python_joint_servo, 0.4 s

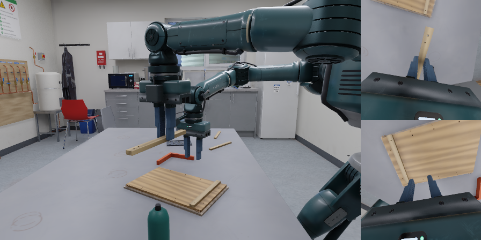R joints 89 19 -103 73 -87 77 -5, 537 -85 128, 0 0 -100, 87 -50 1, 34. L joints 101 22 -98 57 -79 92 -86, 598 179 271, -1 0 -100, -87 50 1, 15. Torso joints 397. Base. Camera 532 695 404, 6 -98 -19, -100 -6 -1
right.servo_j([1.556, 0.329, -1.799, 1.283, -1.519, 1.346, -0.094])
right.gripper.move(0.034)
left.servo_j([1.763, 0.392, -1.717, 0.995, -1.381, 1.609, -1.499])
left.gripper.move(0.015)
torso.move(0.397)
base.move(0.000, 0.000, 0.000)

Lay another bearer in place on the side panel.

right.servo_j([1.556, 0.330, -1.799, 1.282, -1.519, 1.346, -0.095])
left.servo_j([1.763, 0.391, -1.718, 0.994, -1.381, 1.609, -1.499])
left.gripper.move(0.000)
base.move(0.012, -0.064, 0.001)
